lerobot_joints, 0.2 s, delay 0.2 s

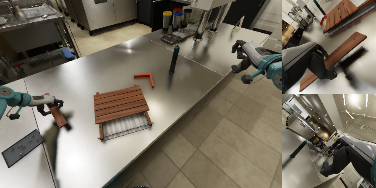R joints 26 43 4 117 30 -55 19, 589 -380 316, 64 0 -77, 77 -1 64, 30, tips 16 16 107, 16 78 108, 6 43 74. L joints 39 44 -8 51 76 -74 -72, 525 477 34, 1 0 -100, -70 71 0, 20, tips 17 -22 107, 18 -70 107, 6 -45 63. Torso joints 297. Base. Head 0 48. Camera 151 0 591, 67 0 -74, 0 -100 0
{"right_j1.pos": 25.6, "right_j2.pos": 43.0, "right_j3.pos": 4.3, "right_j4.pos": 117.0, "right_j5.pos": 29.9, "right_j6.pos": -55.4, "right_j7.pos": 18.9, "right_grip.pos": 31, "right_thumb_x.pos": 16.1, "right_thumb_y.pos": 15.8, "right_thumb_z.pos": 107.3, "right_index_x.pos": 16.2, "right_index_y.pos": 78.2, "right_index_z.pos": 107.9, "right_middle_x.pos": 6.0, "right_middle_y.pos": 43.3, "right_middle_z.pos": 74.0, "left_j1.pos": 39.5, "left_j2.pos": 43.5, "left_j3.pos": -8.0, "left_j4.pos": 51.1, "left_j5.pos": 75.8, "left_j6.pos": -73.5, "left_j7.pos": -72.4, "left_grip.pos": 21, "left_thumb_x.pos": 16.9, "left_thumb_y.pos": -22.4, "left_thumb_z.pos": 106.6, "left_index_x.pos": 17.6, "left_index_y.pos": -70.1, "left_index_z.pos": 107.4, "left_middle_x.pos": 6.1, "left_middle_y.pos": -44.8, "left_middle_z.pos": 63.0, "t1.pos": 297.1, "forward.pos": 0.0, "left.pos": 0.0, "turn_left.pos": 0.0, "pan.pos": -0.1, "tilt.pos": 48.1}

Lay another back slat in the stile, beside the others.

{"right_j1.pos": 25.5, "right_j2.pos": 43.0, "right_j3.pos": 4.3, "right_j4.pos": 117.0, "right_j5.pos": 29.9, "right_j6.pos": -55.4, "right_j7.pos": 18.9, "right_grip.pos": 31, "right_thumb_x.pos": 16.0, "right_thumb_y.pos": 15.8, "right_thumb_z.pos": 107.4, "right_index_x.pos": 16.1, "right_index_y.pos": 78.4, "right_index_z.pos": 107.9, "right_middle_x.pos": 6.0, "right_middle_y.pos": 43.3, "right_middle_z.pos": 74.1, "left_j1.pos": 38.6, "left_j2.pos": 44.8, "left_j3.pos": -10.1, "left_j4.pos": 63.7, "left_j5.pos": 77.4, "left_j6.pos": -82.1, "left_j7.pos": -72.2, "left_grip.pos": 5, "left_thumb_x.pos": 17.3, "left_thumb_y.pos": -31.9, "left_thumb_z.pos": 104.0, "left_index_x.pos": 19.0, "left_index_y.pos": -60.2, "left_index_z.pos": 103.8, "left_middle_x.pos": 6.1, "left_middle_y.pos": -44.9, "left_middle_z.pos": 63.1, "t1.pos": 297.1, "forward.pos": 0.1, "left.pos": 0.0, "turn_left.pos": 0.0, "pan.pos": -0.1, "tilt.pos": 48.0}
